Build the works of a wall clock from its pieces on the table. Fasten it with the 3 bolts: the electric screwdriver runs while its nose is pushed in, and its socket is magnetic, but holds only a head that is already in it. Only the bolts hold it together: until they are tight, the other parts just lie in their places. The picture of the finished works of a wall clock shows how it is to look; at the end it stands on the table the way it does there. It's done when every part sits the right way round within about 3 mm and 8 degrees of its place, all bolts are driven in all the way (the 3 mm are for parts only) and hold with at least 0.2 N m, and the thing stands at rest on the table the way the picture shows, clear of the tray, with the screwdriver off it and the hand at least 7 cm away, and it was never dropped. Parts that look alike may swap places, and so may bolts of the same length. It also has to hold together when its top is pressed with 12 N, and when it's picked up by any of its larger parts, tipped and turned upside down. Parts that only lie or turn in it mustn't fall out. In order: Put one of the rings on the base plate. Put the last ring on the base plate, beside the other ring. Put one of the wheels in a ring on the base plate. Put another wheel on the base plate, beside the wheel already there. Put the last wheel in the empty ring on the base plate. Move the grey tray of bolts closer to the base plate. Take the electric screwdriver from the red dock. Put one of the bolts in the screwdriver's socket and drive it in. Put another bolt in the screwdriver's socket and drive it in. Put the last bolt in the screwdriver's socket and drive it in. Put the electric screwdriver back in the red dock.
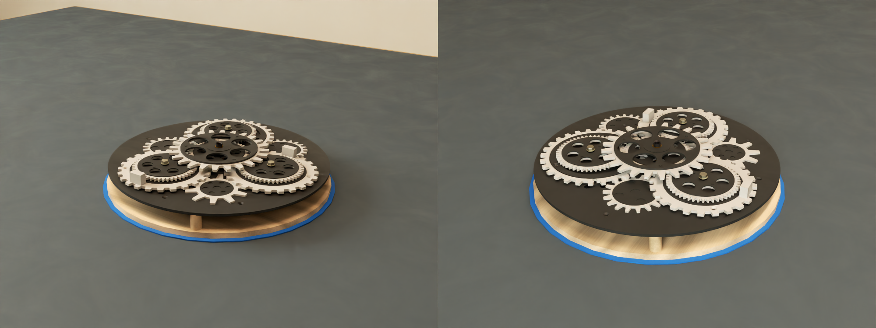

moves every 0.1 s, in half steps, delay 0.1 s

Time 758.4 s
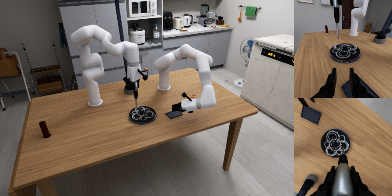C531 R473654542501600501442501419034e387582601 L544699541404526513513500599030e583623619

R397488469
R396486471
R392484470
R390484469
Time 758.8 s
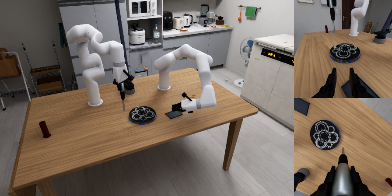C531 R454652536501600501442501419034e377582610 L544699541404526513513500599030e583623619

R394486470500500500500
R394486470
R396488471
R394488470
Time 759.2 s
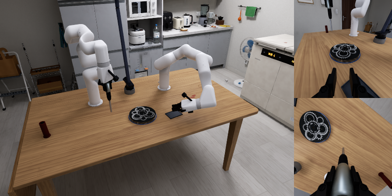C531 R429648529501600501442501418034e371584617 L544699541404526513513500599030e583623619

R394486470
R394484470
R390484471
R388484470
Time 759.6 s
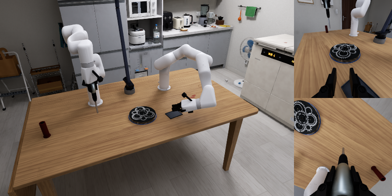C531 R406646523501600501442501418034e368586621 L544699541404526513513500599030e583623619

R392486471
R392488471
R394486470
R392484470
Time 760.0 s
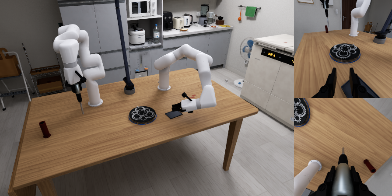C531 R386644517501600501442501418034e367586622 L544699541404526513513500599030e583623619

R394484470
R396484471
R394484470
R396486471
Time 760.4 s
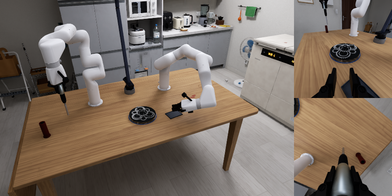C531 R360640510502600501442502419034e369584616 L544699541404526513513500599030e583623619

R394486470
R395484468
R403484468
R410490472
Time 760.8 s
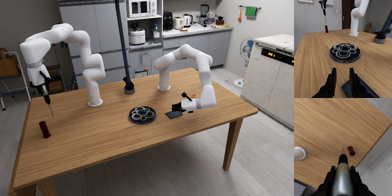C531 R338638504502600501442502419034e372583605 L544699541404526513513500599030e583623619

R421498477
R438512484
R462520488
R485526496
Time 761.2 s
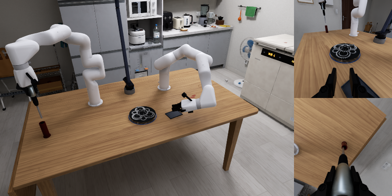C531 R323639499501600501442501419034e375583592 L544699541404526513513500599030e583623619

R498520499
hold
R502498499498500499500
hold
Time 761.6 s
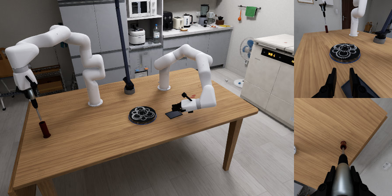C531 R322642499501600500442501419034e375583591 L544699541404526513513500599030e583623619

hold
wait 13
R500500500
R498512499
R496526499
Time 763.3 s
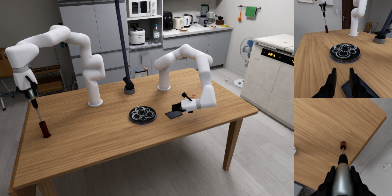C531 R322642499501600500442501419034e375583591 L544699541404526513513500599030e583623619

R498532501502500501500
R498532499
R500540500
R500550500
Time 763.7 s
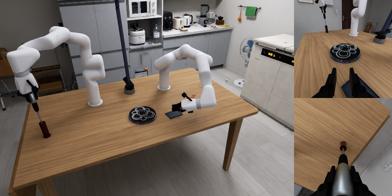C531 R322648499501600501442501419034e375583590 L544699541404526513513500599030e583623619

R500562500
R498572499
R499574502
R502562501
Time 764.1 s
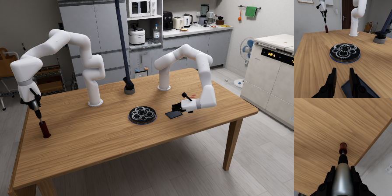C531 R322664499501600501442502419034e376583588 L544699541404526513513500599030e583623619

R502548501
R502532501
R498512501
hold
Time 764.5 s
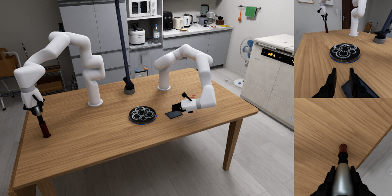C531 R322673499501600501442501419034e376584586 L544699541404526513513500599030e583623619

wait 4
R500500500
hold
R500504500
R500504500
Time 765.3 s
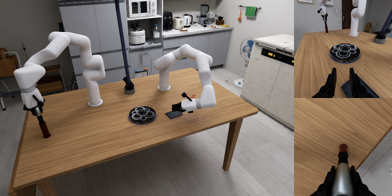C531 R322673499501600501442501419034e376584586 L544699541404526513513500599030e583623619

R500504500
hold
R500502500
hold
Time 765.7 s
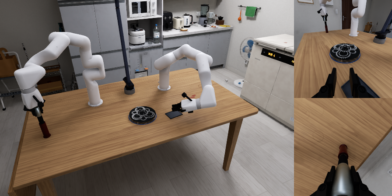C531 R322674499502600500442501419034e377584585 L544699541404526513513500599030e583623619

R499502502
hold
hold
hold
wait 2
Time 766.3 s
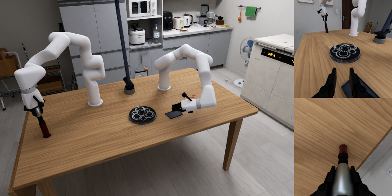C531 R322675499501600500442501419034e377584585 L544699541404526513513500599030e583623619

hold
hold
R500504500502500501526
hold
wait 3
